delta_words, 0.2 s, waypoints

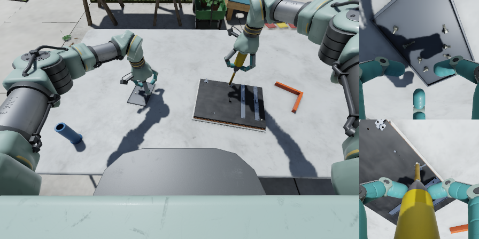R 257 469 555, 0 100 0, 99 0 12, 28, tips 0 -25 132, 18 10 132, -17 10 132. L -156 575 532, 8 99 7, -96 6 28, 43, tips 0 30 133, 26 -15 133, -26 -15 133. Base. Head 0 59. Camera 1368, 0 86 52, 100 0 0

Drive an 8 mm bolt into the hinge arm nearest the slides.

R right 1 up 19 near 2 tipnear 1 close 15t501521486i474483475m522487483 L right 0 tipaway 0 open 1t500500500i500500500m500500500 B500500500
